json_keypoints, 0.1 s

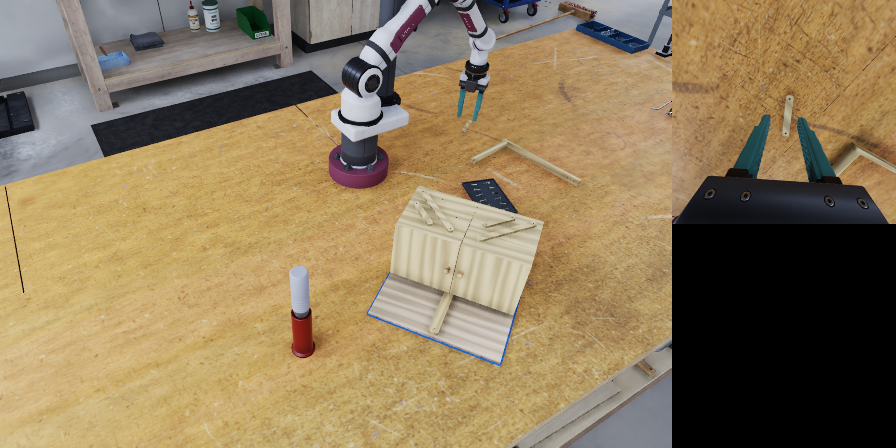R -33 432 43, 0 0 -100, 85 53 0, 40. Camera 1007 -669 880, -64 38 -67, 50 86 1
{"arm": {"points": [-32.6, 431.3, 163.1, -57.9, 415.8, 43.0, -7.6, 447.6, 43.1]}}

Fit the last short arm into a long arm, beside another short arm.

{"arm": {"points": [-32.6, 431.3, 162.0, -50.3, 420.6, 42.0, -15.2, 442.8, 42.1]}}
